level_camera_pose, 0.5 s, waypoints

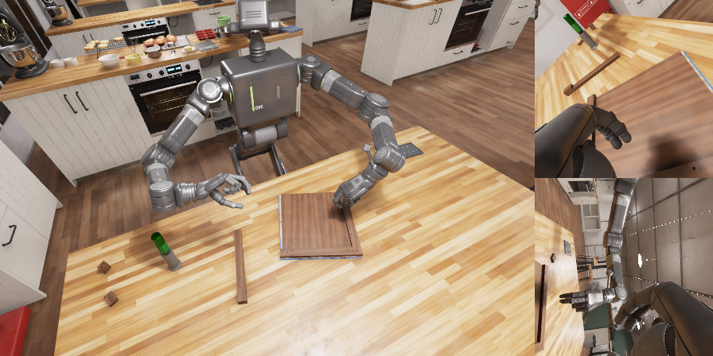R -114 570 514, 82 52 -24, 50 -44 75, 32, tips 15 23 124, 24 70 126, 6 70 125, -10 40 66, -21 39 60. L 242 740 624, 0 100 1, 98 0 21, 45, tips 15 -17 124, 23 -77 125, 6 -77 125, -10 -40 66, -21 -39 60. Base. Camera 850, -5 69 72, 100 7 0
R471642379582552476550456575032t500500500i500500500m500500500r500500500l500500500 L560685406500600501598500521045t500500500i500500500m500500500r500500500l500500500 B500500500

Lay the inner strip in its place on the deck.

R472642379582552476550457575032l501500499 L561685407500600501598500521044l500500499 B504476524
